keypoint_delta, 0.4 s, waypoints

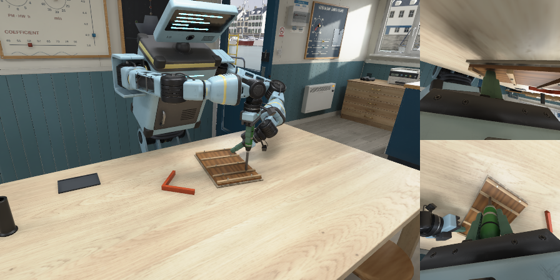R 177 387 1006, -1 100 0, -43 0 -90, 30. L 136 531 1208, -76 63 13, -18 0 -98, 0. Base. Camera 1321, 1 37 93, 100 -3 0

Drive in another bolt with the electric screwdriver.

R500505500488501473513501526 L499504501503504500503504500 B500500500
